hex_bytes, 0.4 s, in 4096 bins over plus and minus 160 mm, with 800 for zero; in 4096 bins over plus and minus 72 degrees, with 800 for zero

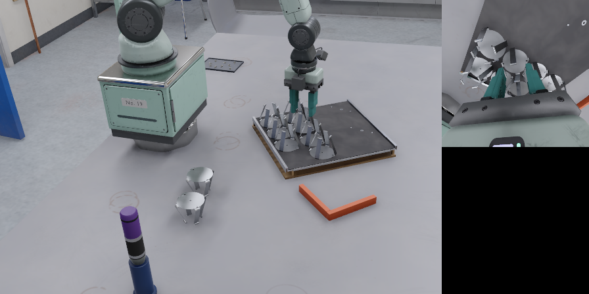R 178 720 1340, 0 100 0, 86 0 -51, 43. Camera 812, -4 52 85, 100 7 0

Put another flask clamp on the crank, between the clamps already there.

804802841800800800A65
